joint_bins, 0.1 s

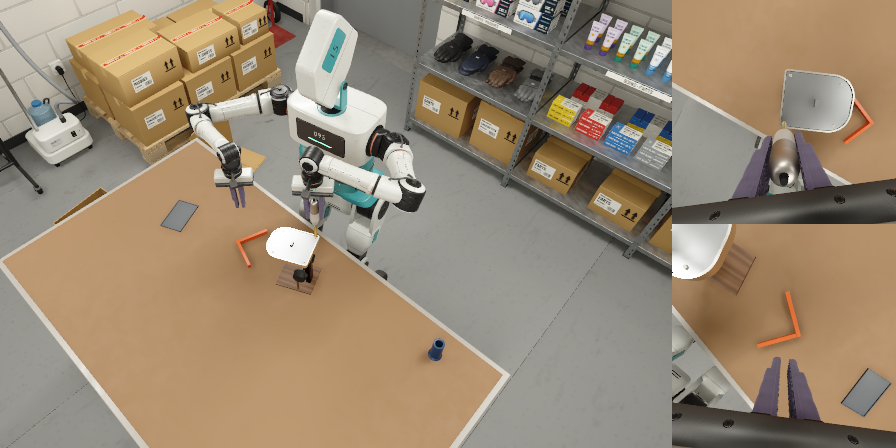R joints 86 45 -76 113 -88 101 -149, 410 -182 225, 0 -1 -100, 60 -80 0, 12. L joints 111 37 -85 112 -67 100 -73, 373 130 334, 0 0 -100, 49 -87 0, 33. Torso joints 371. Base. Camera 1201 757 1615, -51 -34 -79, -55 84 0

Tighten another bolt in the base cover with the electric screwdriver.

128 128 128 128 128 128 128 22 128 128 128 128 128 128 128 45 128 128 128 128
